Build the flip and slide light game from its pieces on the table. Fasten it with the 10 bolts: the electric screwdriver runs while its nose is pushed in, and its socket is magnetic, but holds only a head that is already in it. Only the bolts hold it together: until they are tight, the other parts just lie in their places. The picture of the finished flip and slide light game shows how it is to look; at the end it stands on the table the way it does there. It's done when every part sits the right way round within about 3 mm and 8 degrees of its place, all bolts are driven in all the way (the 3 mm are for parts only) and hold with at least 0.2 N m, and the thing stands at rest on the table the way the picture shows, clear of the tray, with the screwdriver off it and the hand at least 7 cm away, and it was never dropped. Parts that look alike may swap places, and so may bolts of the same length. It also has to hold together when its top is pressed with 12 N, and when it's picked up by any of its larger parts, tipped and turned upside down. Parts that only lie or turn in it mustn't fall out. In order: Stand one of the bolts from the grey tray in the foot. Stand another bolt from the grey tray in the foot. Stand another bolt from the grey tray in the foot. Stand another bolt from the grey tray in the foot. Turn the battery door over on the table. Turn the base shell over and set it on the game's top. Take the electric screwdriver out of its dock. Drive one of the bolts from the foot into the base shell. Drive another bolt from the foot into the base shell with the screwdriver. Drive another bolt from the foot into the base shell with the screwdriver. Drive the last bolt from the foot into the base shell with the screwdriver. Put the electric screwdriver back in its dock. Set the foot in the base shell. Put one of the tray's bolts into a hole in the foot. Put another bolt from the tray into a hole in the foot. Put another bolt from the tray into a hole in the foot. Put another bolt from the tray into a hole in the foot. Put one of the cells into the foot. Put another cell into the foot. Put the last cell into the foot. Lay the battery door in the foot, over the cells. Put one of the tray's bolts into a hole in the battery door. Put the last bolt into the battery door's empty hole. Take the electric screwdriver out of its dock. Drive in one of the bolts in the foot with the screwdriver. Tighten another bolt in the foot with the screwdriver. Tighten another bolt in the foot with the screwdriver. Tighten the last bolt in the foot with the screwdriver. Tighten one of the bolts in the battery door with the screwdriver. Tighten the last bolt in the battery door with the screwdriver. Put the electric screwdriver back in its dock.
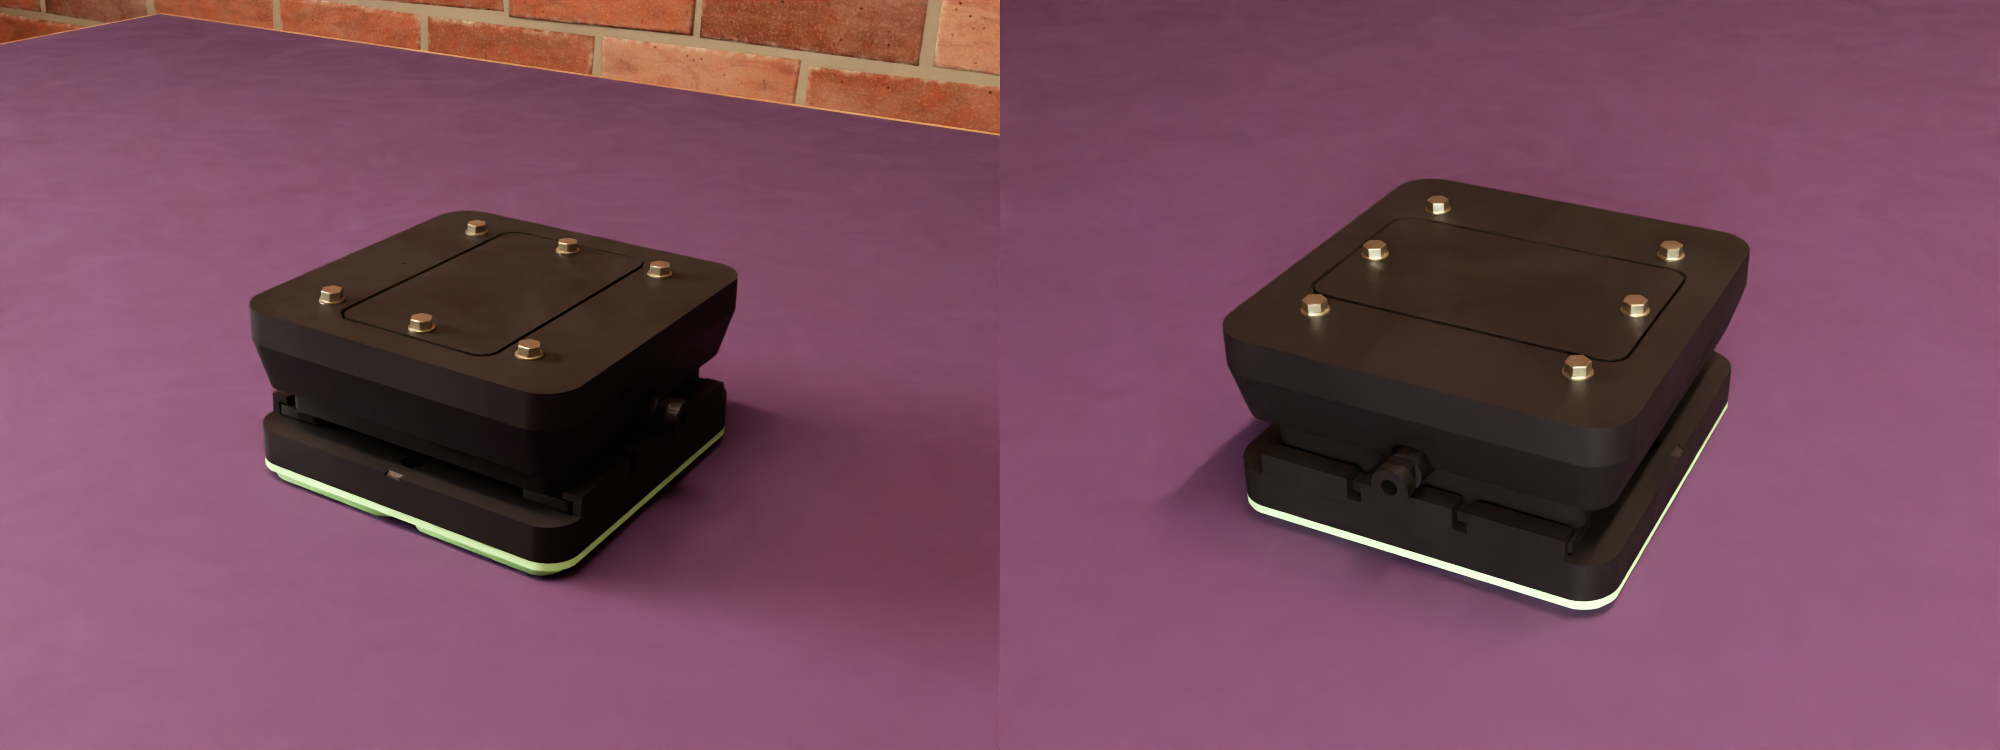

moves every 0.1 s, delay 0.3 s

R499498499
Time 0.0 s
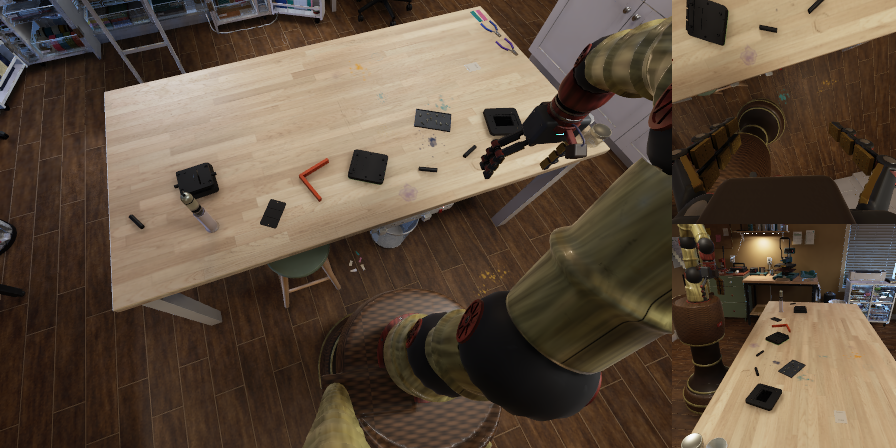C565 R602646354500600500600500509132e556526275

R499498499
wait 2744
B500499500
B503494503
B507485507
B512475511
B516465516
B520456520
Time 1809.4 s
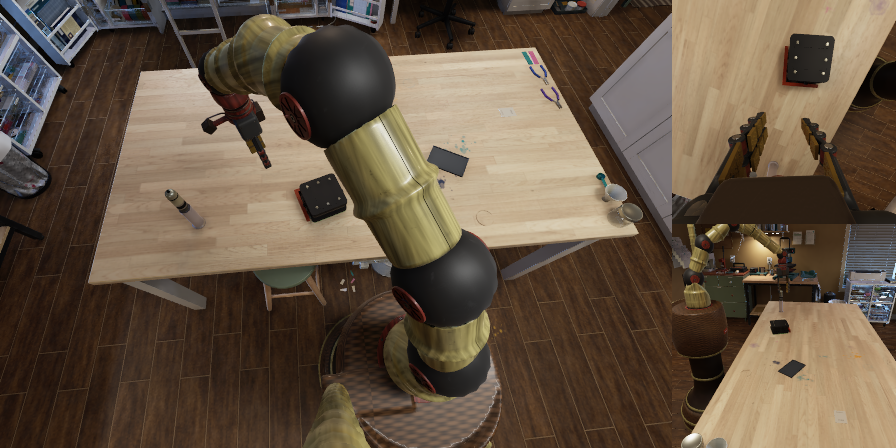C565 R442669383506600505551501414061e499549307

R450500484499494502500
R450498484499494502500
R450498484499495502500
R450498483499495502500
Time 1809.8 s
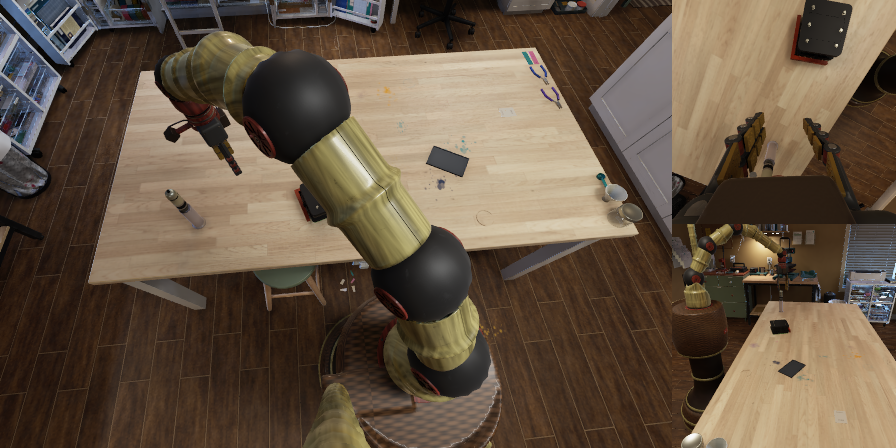C565 R418670376504600503559500419062e487556307

R451499483498494502500
R450499484498494502500
R451500486499494501500
R455503486499495501500
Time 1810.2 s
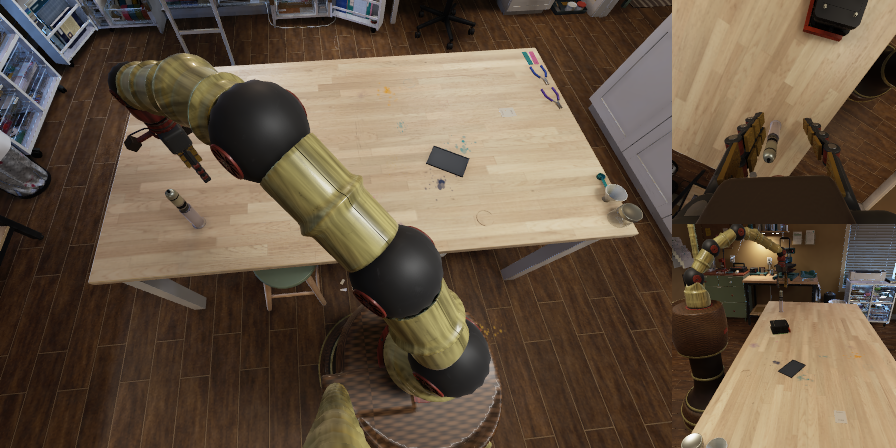C565 R397670370503600502565500424062e476565306

R464505488499496502500
R480504493
R494501497500499501500
R500500498
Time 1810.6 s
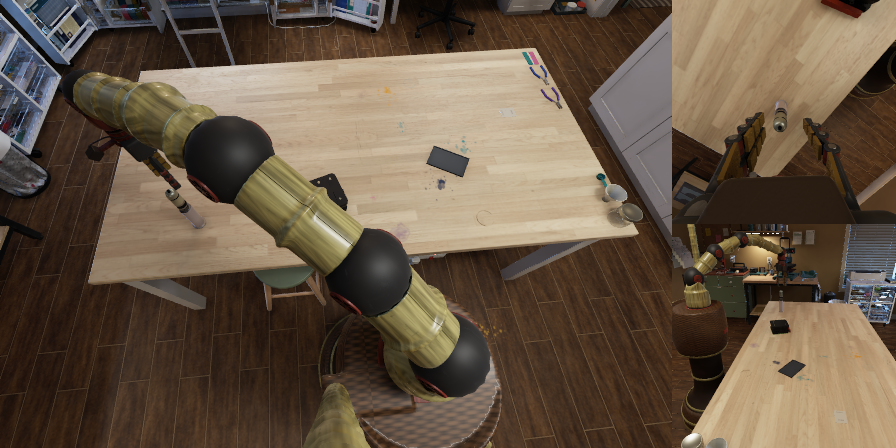C565 R379671365502600500570498429062e465577307

R500501497
R499501498
R499500499
R500498499
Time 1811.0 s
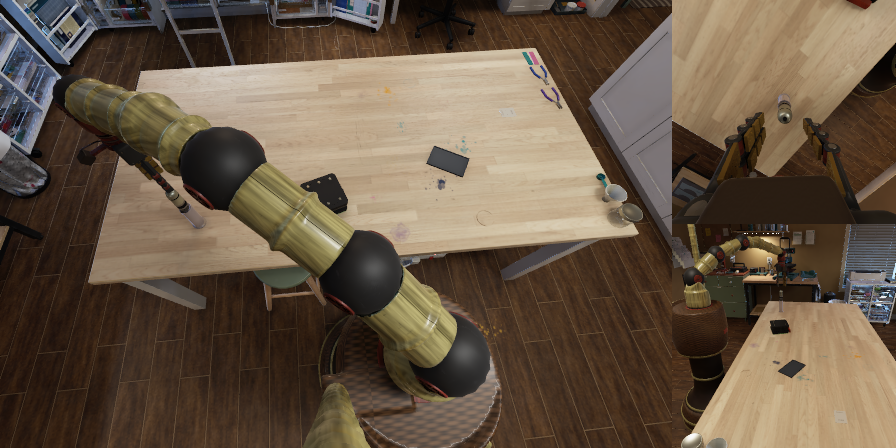C565 R376672364501600500571499429062e463579307

hold
hold
hold
hold
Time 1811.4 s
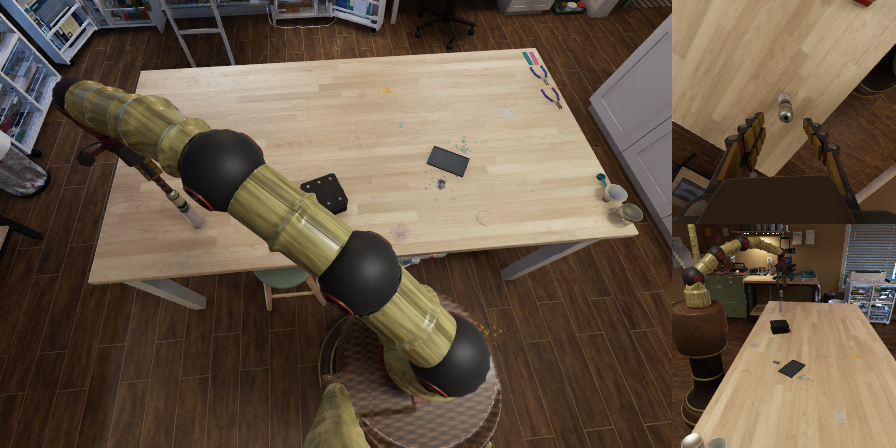C565 R376673364501600500571499429062e463580306

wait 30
R502500498
R503504498
R504511497
R504522496
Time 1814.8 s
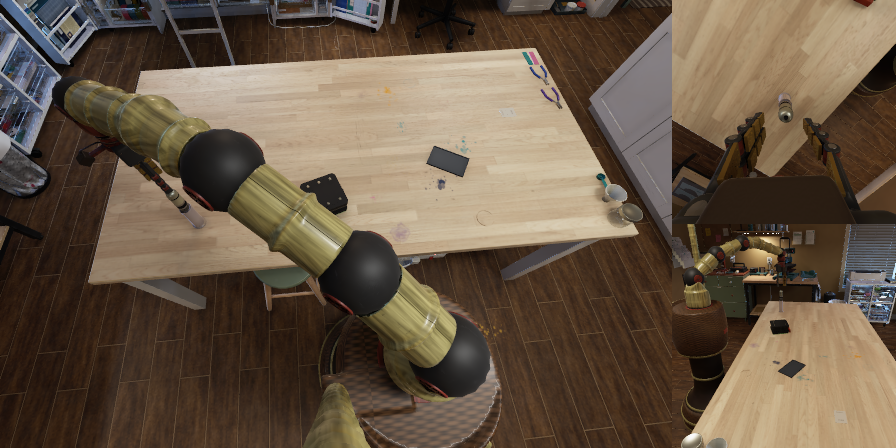C565 R376673364501600500571499429062e463580307

R503533496
R502541497
R501542499
R502539499
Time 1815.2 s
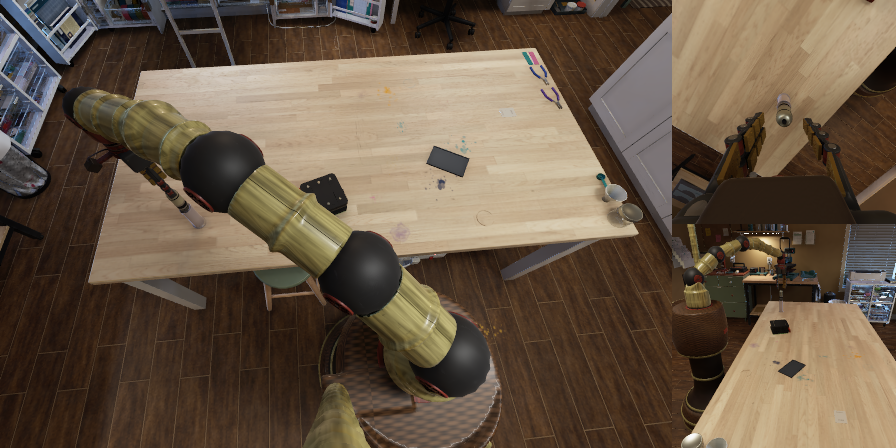C565 R376682363501600500571499429062e462583307

R502529499
R502517498
R502507498
R501502498
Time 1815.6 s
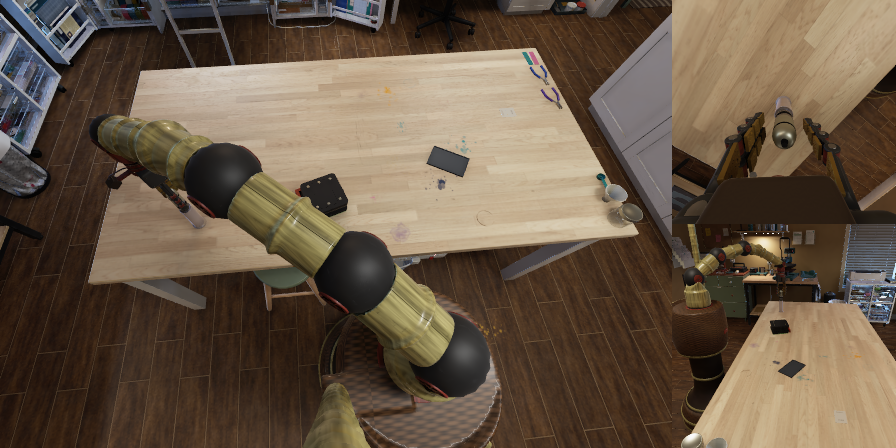C565 R376697363502600499571498429062e460589308

R502502499
R501501499
R501501499
R501499499
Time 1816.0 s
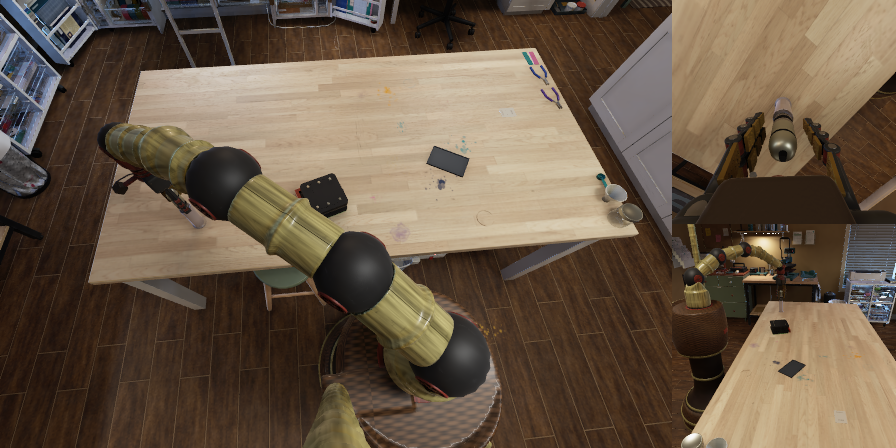C565 R376702363501600500571499429062e459592309

hold
hold
hold
hold
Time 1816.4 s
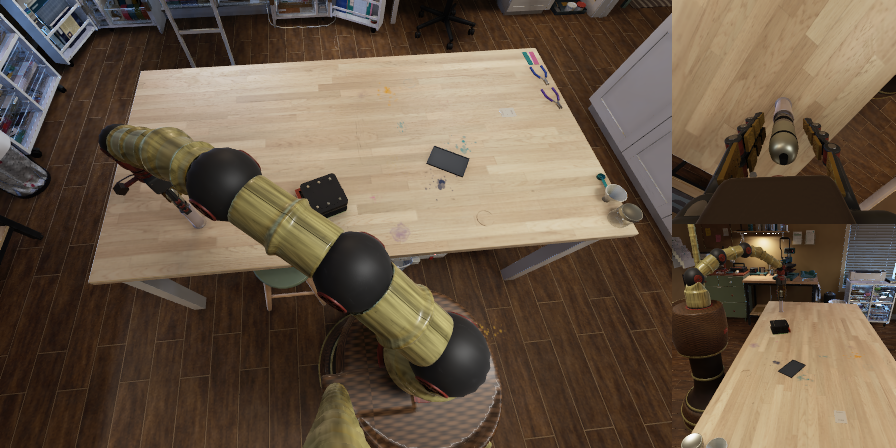C565 R376702363501600500571499429062e459592309

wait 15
R502498499500499500460
R502498499500499500460
R501498499500500501460
hold
hold
R502498499500500500460
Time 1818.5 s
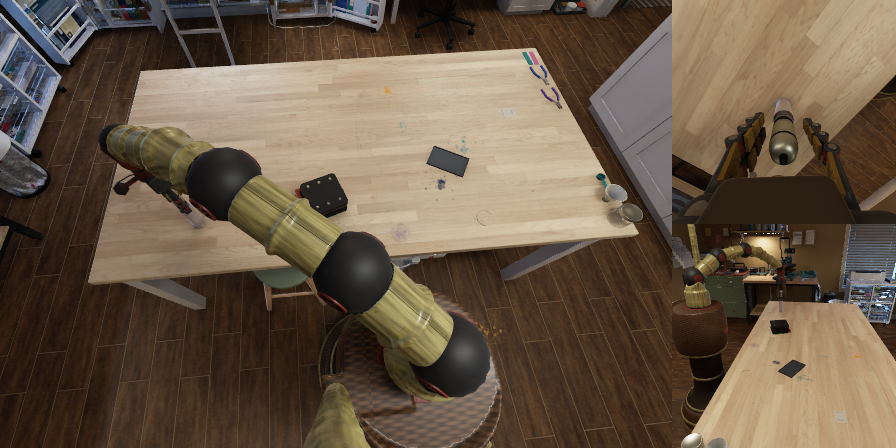C565 R376702363501600500571499430062e459592309

R502498499500500500460
R502498499500500500461
hold
hold
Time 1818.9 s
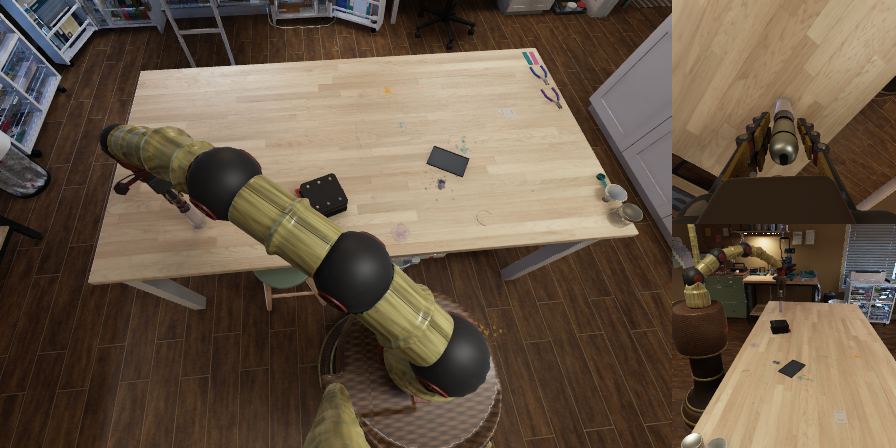C565 R376703363501600499571499430035e459592309

hold
hold
hold
hold
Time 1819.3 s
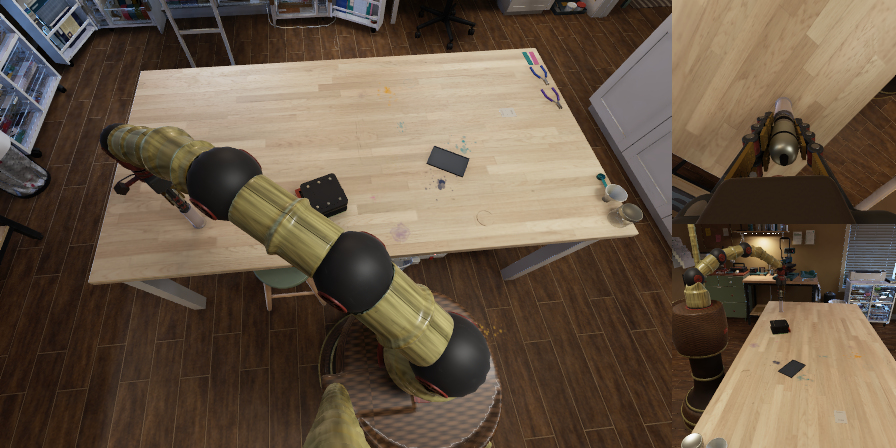C565 R376703363501600499571499430032e459592309

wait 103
R502497499
R501493498
R501486498
R501473498
R501459499
R502450499
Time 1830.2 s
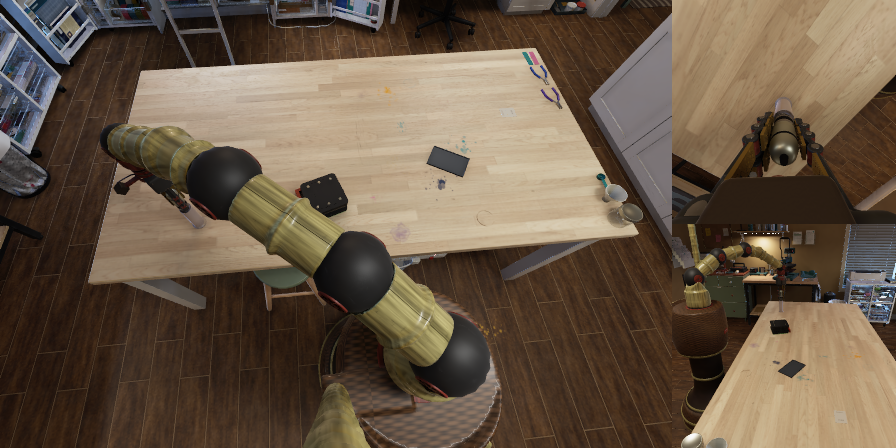C565 R377701362501600499571499430032e460591308

R503446498
R508450500
R515457502500502499500
R531473507500504499500
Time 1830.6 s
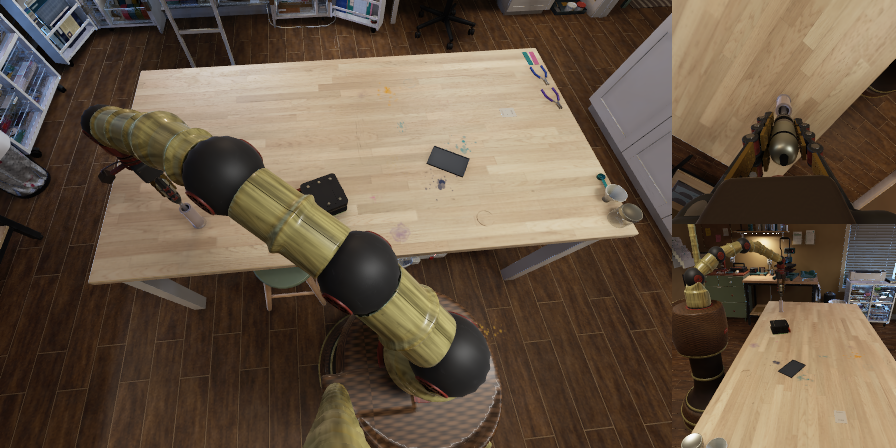C565 R377684362500600500571499430032e462582307

R547488512500505499500
R555496514500505500500
R555496514500506500500
R554495513500506500500
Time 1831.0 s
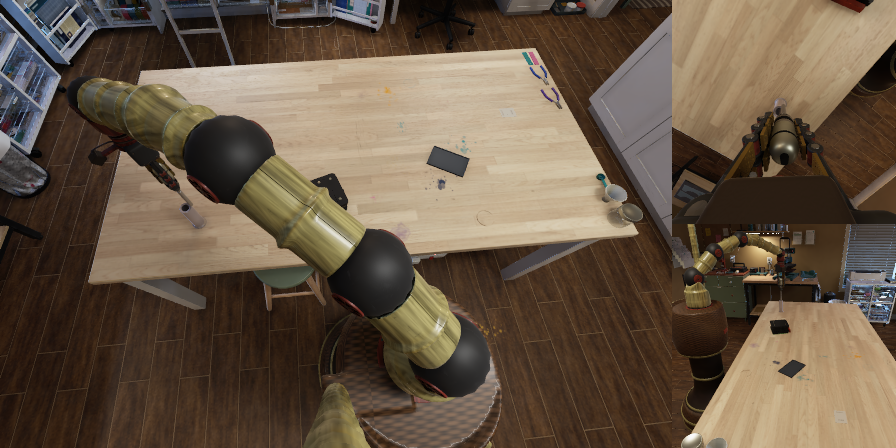C565 R388672366501600500568499427032e471570306

R554496512500506499500
R555497512500506499500
R555498513500506499500
R555498514500506499500
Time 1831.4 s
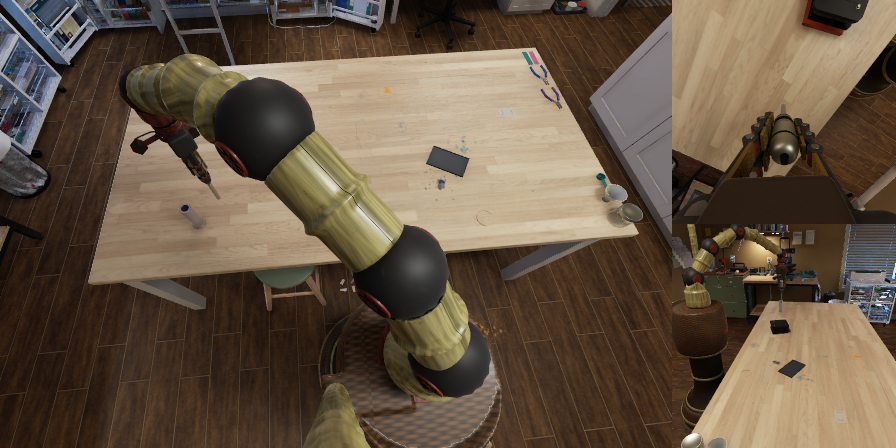C565 R409672371500600500562500421032e483559307

R554499514500506499500
R553498515500506500500
R554499513500506500500
R554498513500506499500
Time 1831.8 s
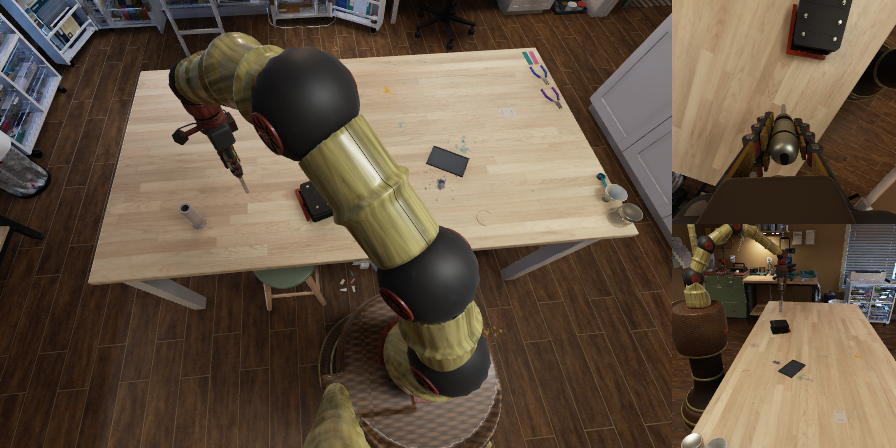C565 R431673377500600500555499416032e494552308

R554499513500506499500
R552501515500506499500
R552503515500506499500
R548505514500505499500
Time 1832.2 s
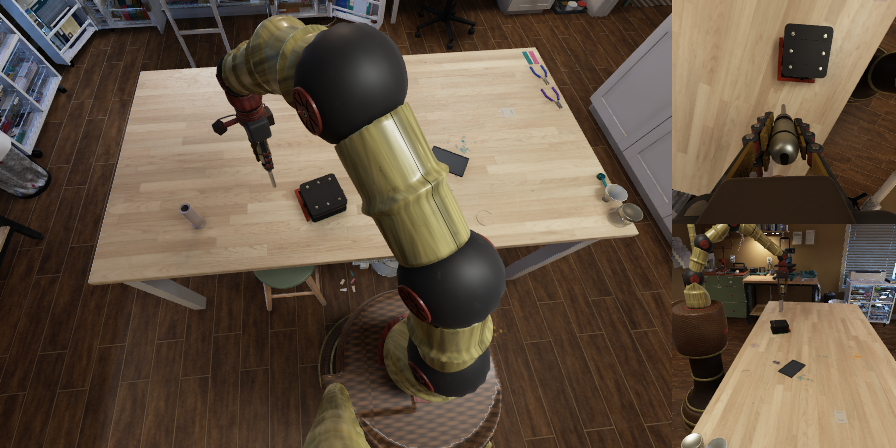C565 R452673383500600499547499412032e505548309

R542508510500505500500
R527507505
R511504501
R502501500501500499500
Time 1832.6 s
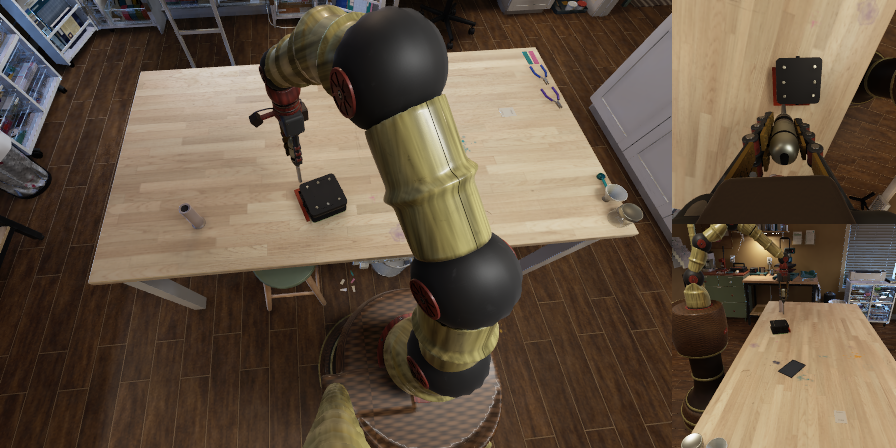C565 R471677389500600499540499409032e513547312

R500501499
R501500499
R502500499
hold
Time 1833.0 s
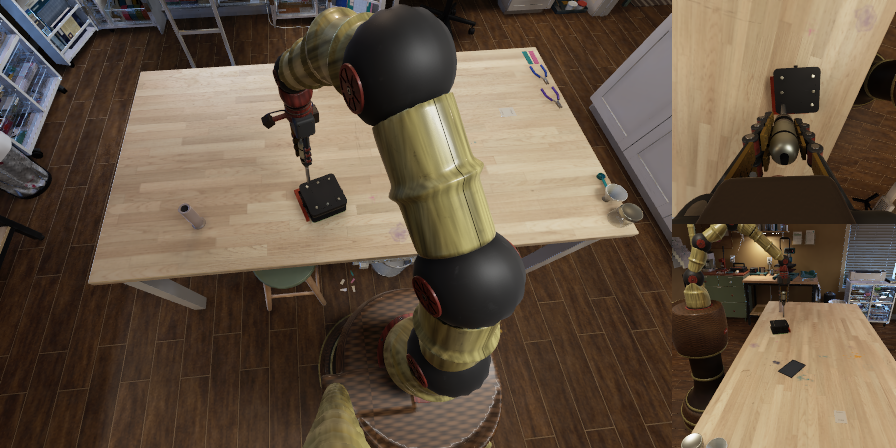C565 R474679390501600499539499408032e514548313

hold
hold
hold
hold
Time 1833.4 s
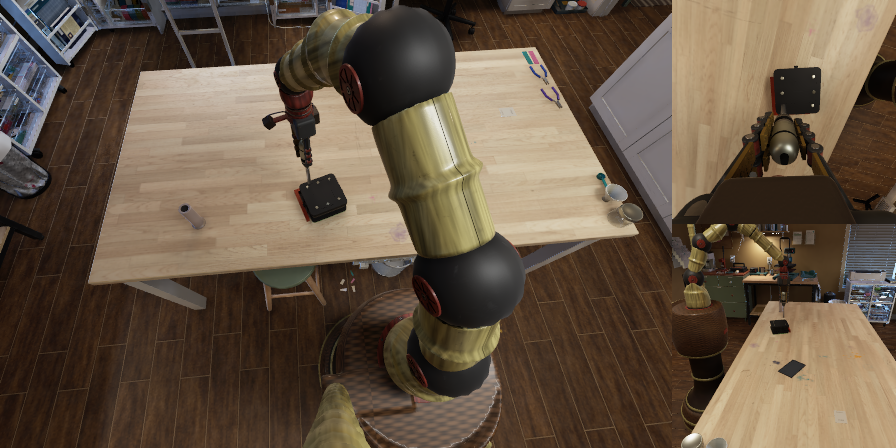C565 R474679390501600499539499408032e513548313

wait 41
R500499499
R499501498
R499502498
R499502498
R499502499
R499502499
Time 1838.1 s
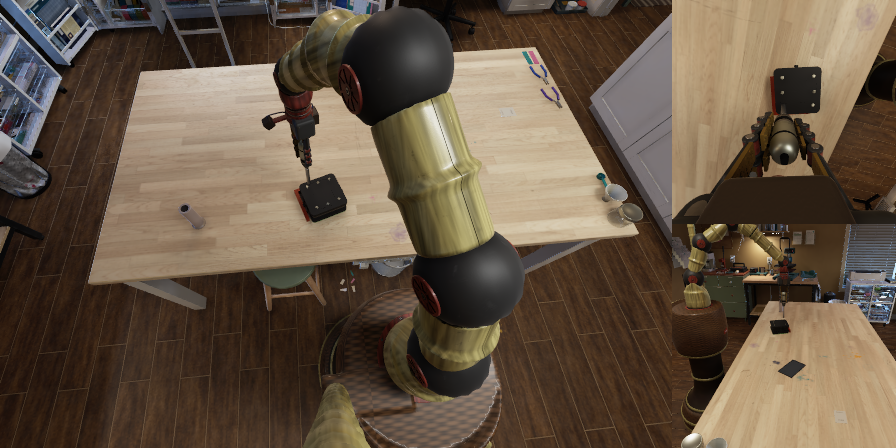C565 R474680390501600499539499408032e513549313

R499503498
R498503498
R499502498
R500501499
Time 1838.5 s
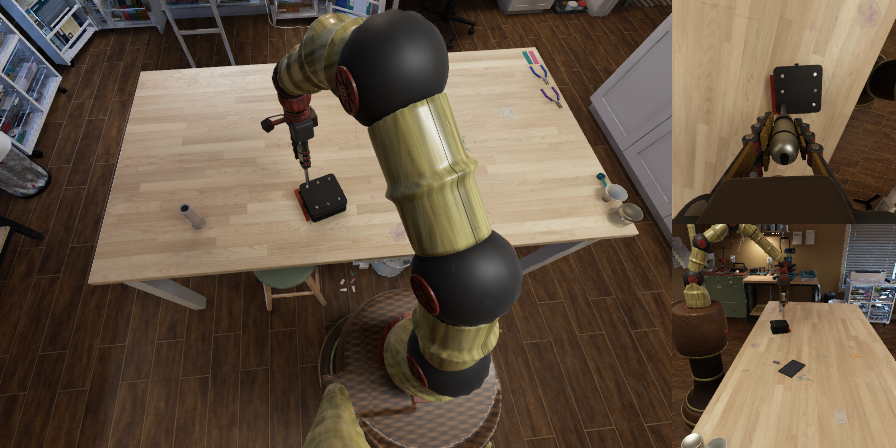C565 R473682389501600499539499408032e512550314

hold
R502499499
R502498498
R502499498
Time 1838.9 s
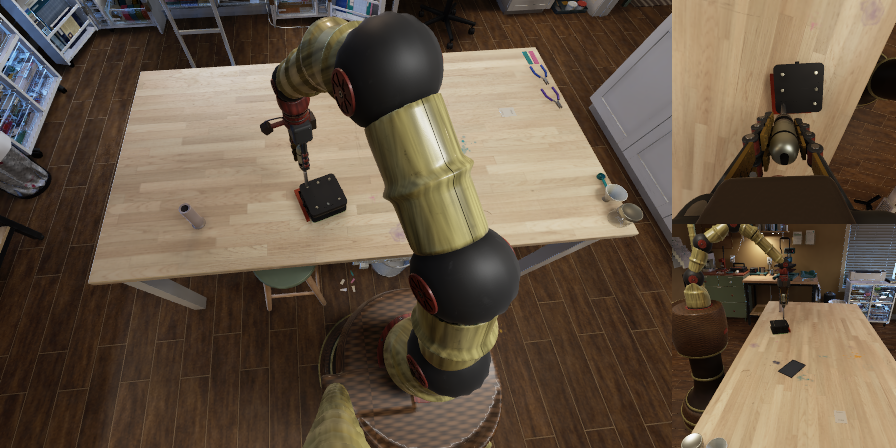C565 R472684389501600499539499408032e512550314

R501499499
hold
R501499500
hold
